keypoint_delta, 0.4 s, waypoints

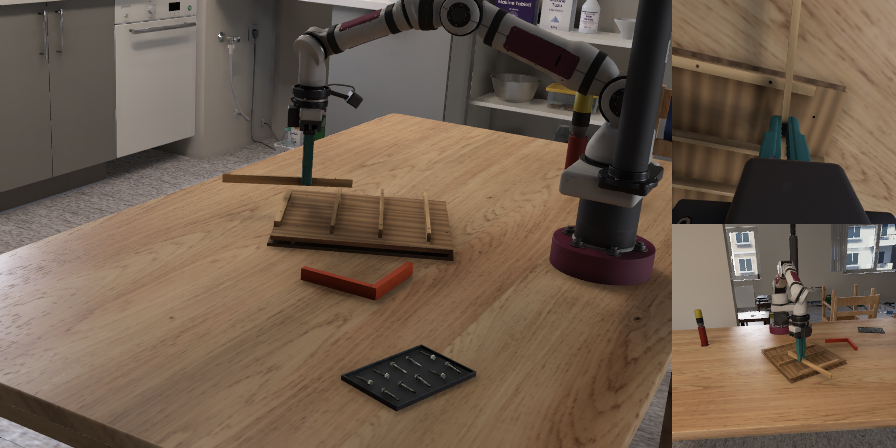R -24 499 1713, 0 100 0, -7 0 100, 5. Camera 567, 2 32 95, 100 -6 0

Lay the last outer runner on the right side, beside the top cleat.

R500502496508500508490500492
